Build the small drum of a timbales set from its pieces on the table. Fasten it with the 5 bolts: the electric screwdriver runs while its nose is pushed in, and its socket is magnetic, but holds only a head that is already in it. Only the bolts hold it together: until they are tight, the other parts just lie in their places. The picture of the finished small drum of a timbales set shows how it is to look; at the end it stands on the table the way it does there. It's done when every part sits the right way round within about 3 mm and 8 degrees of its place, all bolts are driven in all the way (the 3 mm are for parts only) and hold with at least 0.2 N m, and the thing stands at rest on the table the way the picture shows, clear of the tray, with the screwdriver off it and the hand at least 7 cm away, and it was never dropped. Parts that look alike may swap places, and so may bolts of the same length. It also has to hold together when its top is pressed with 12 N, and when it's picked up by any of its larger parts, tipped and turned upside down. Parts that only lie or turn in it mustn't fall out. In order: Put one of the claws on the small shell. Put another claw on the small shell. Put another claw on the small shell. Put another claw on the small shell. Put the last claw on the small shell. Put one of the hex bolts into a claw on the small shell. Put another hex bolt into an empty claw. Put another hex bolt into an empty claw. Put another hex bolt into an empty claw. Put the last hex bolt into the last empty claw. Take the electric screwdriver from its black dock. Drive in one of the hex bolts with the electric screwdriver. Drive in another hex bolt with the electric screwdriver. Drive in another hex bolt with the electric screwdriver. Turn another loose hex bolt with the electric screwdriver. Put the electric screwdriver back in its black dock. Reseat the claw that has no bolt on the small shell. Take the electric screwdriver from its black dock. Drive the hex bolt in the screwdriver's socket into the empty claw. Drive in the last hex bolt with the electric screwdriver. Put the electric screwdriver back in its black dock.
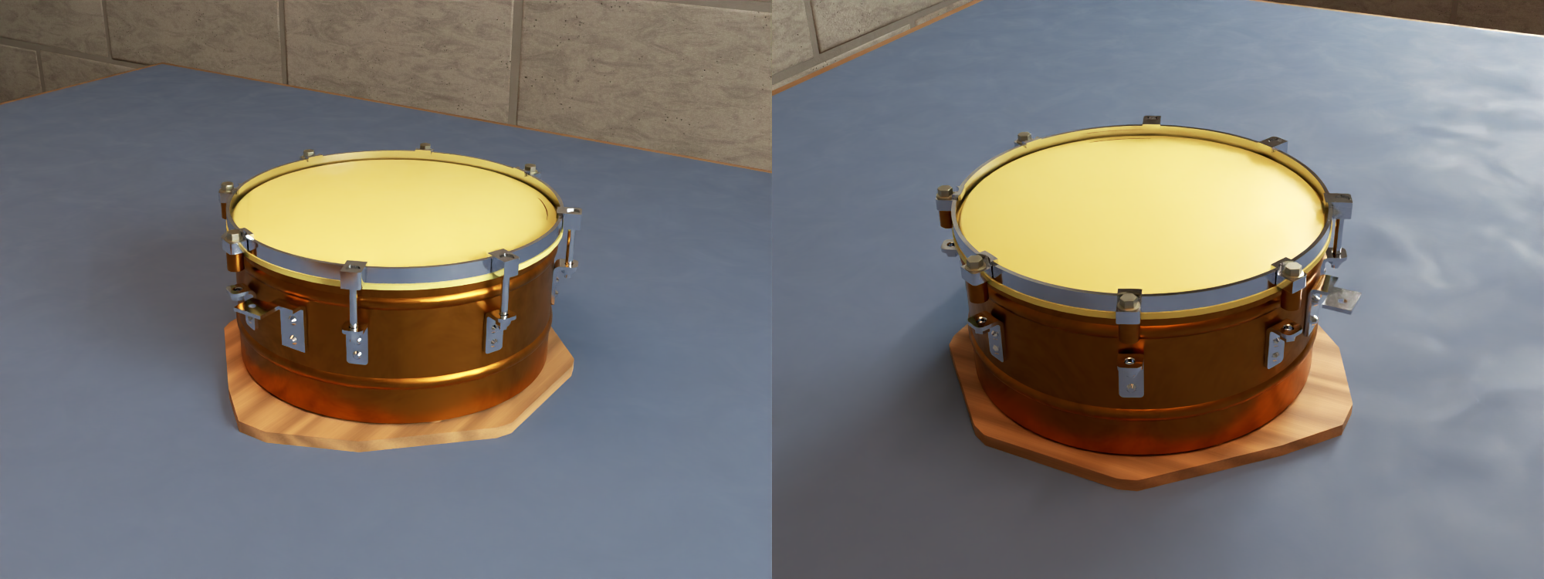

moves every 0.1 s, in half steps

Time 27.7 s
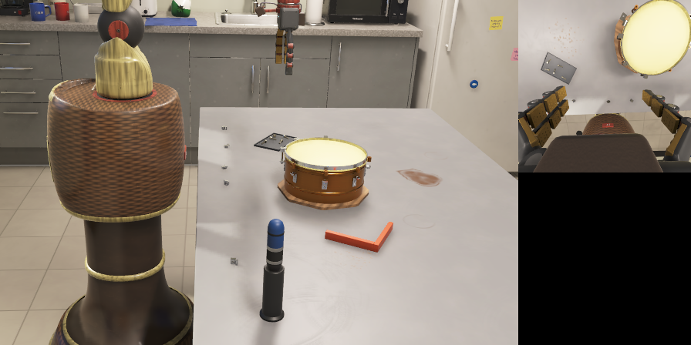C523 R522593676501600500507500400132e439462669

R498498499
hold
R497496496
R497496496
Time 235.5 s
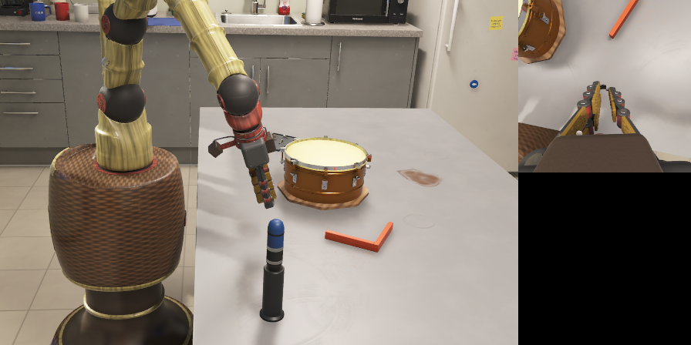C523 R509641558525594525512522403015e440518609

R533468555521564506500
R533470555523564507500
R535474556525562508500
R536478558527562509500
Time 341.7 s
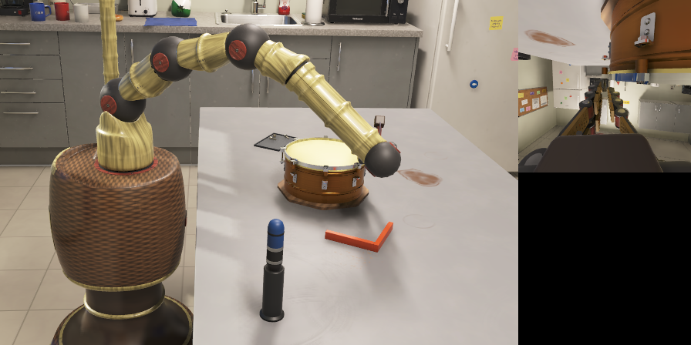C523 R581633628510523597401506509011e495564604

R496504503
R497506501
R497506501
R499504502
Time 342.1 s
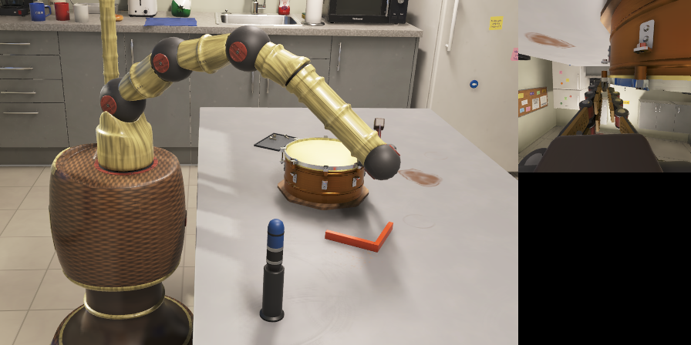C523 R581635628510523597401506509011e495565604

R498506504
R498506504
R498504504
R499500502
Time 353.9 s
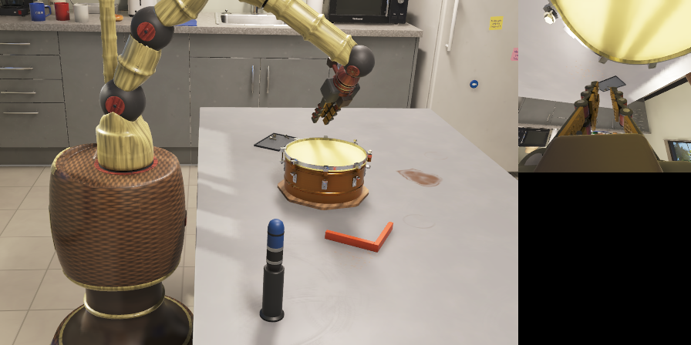C523 R549627674475575561410506456022e475526642

R453526584480474486500
R455526585481474484500
R452526581483474485500
R452526577484474483500
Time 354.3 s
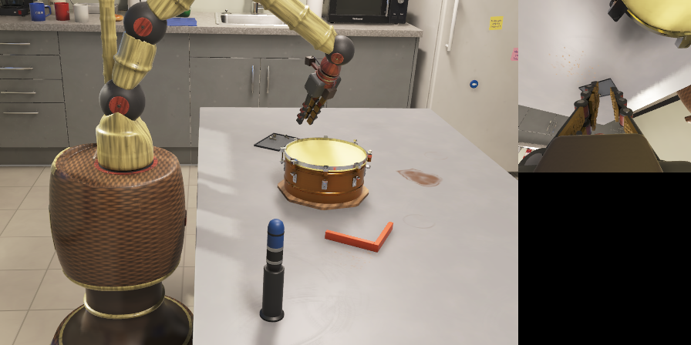C523 R539634692474586544422508438022e468522655

R455526576487472482500
R458528580488472480500
R459534582489472481500
R458536584489472481500
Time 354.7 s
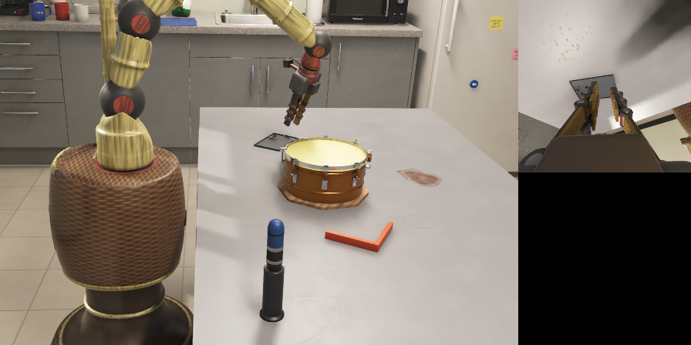C523 R530642710479593530438511422022e461520665

R456538579492472480500
R456538574493472479500
R460540571495472479500
R464540567496472482500
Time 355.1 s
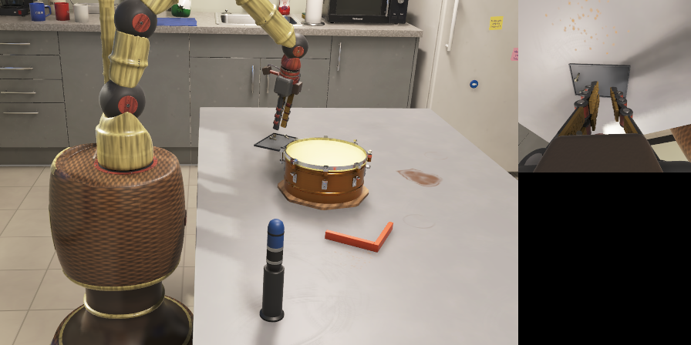C523 R520651727488597520458513410022e456520675

R467536557496476485500
R473528545499482488500
R484522528501490494500
R493516514502498496500
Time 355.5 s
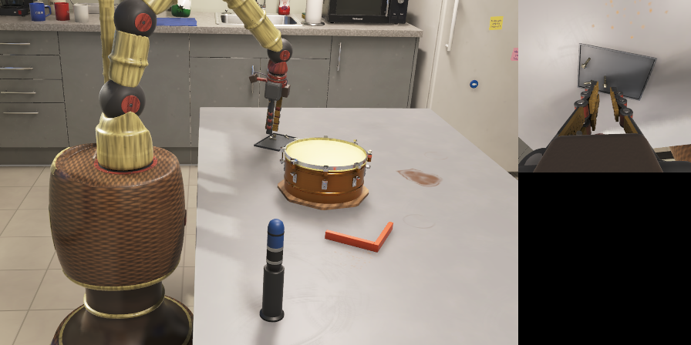C523 R515659737494599516472513405022e455522682

R497508505
hold
hold
hold
hold
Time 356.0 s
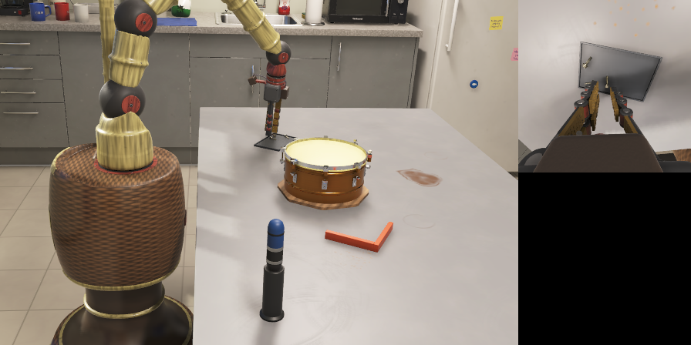C523 R515660738494598517471514405022e455522682

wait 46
R497496496500500500495
R497500496500498500500
R496504498
R496506498500496500505
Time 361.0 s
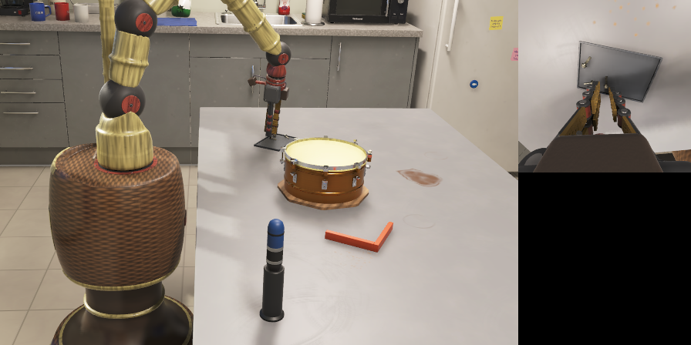C523 R514661738494598516472514405017e455523683

R496506496
R497508496
R498508499
R498506499
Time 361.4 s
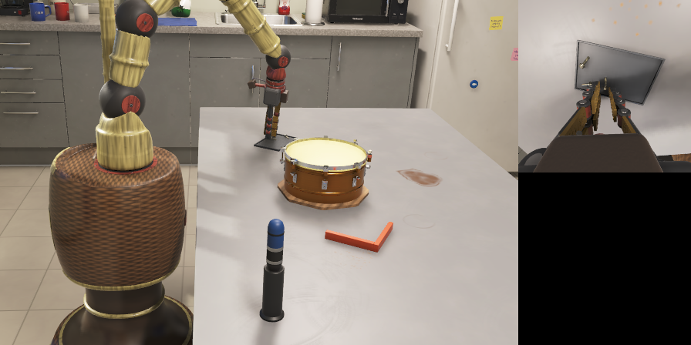C523 R514663738494598516474514405017e456524683

R497506496
R497502496
hold
hold
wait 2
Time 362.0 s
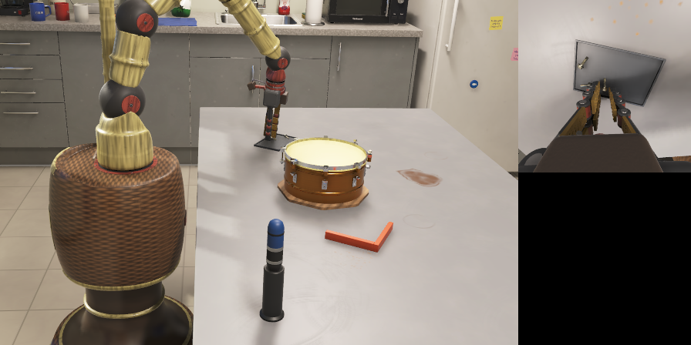C523 R514664737494598516474514405017e457524683

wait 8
R501498498
R501498498500500500493
hold
hold
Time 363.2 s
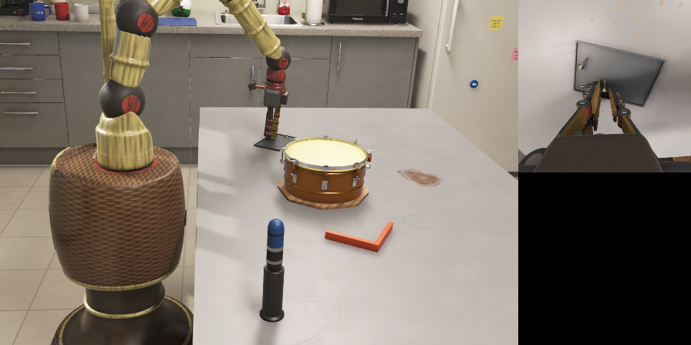C523 R514665737494599516474514405016e457524684

R499496497
hold
hold
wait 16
R499492497500500500494
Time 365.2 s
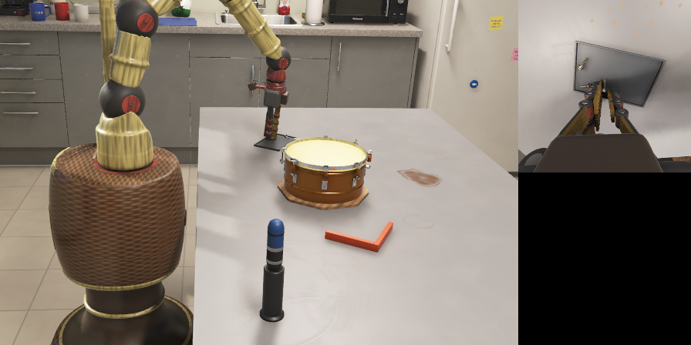C523 R514664737494599516474514405011e457524684

R500474496500500500494
R503452486500500500494
R511434465501504503500
R518430442503510508500
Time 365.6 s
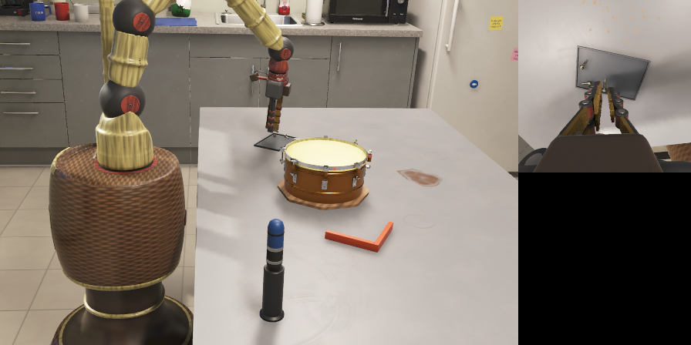C523 R516654732493598517471514405011e454521679

R524432429506520514500
R525442423506528519500
R529450420507534521500
R531454421509534522500
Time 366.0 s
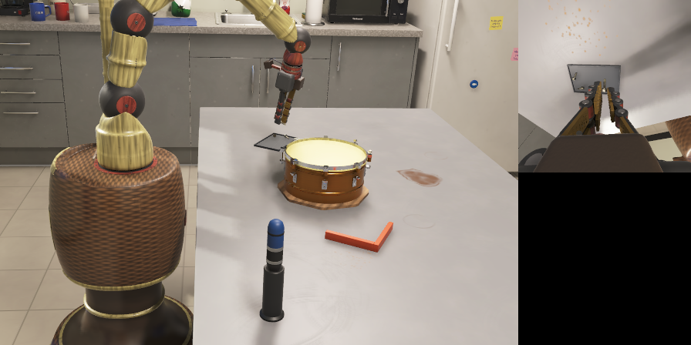C523 R523642716484595525450514415011e454517669

R531456421513534522500
R530456419514536521500
R529460416514536521500
R529466416517534520500
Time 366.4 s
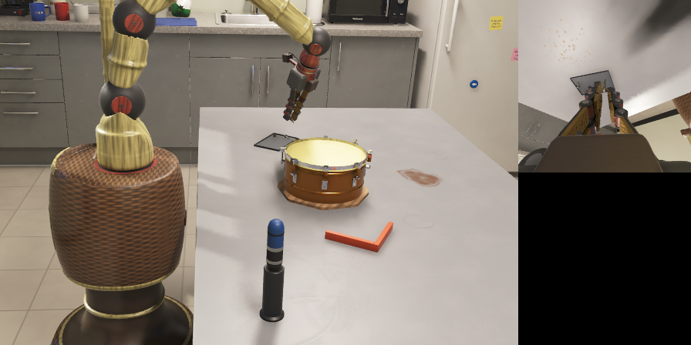C523 R530633699478589541428513432011e457517659

R528472418520534519500
R528474418520536519500
R530474419521536517500
R533476420522536513500
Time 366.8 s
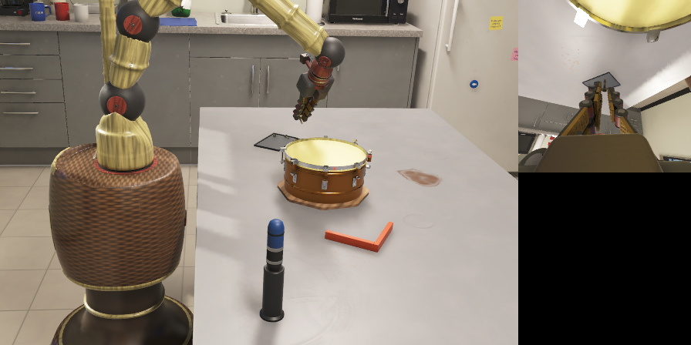C523 R537628682481578560411512456011e462519648

R533480420523536512500
R531482420525536513500
R531482420526536511500
R532480418526536506500
